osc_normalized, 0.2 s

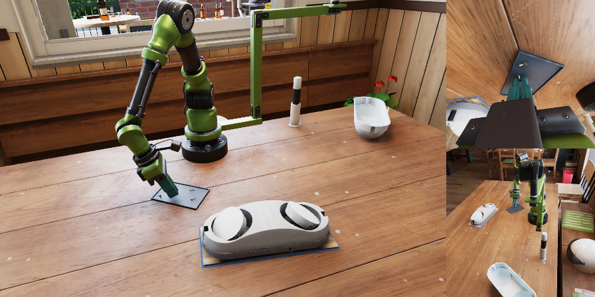R 238 -156 27, 5 38 -92, -99 11 -1, 6. Camera 967 -203 556, -84 24 -49, 30 95 -5

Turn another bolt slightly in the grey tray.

[-0.002, 0.003, -0.020, -0.006, -0.001, -0.052, 0.88]
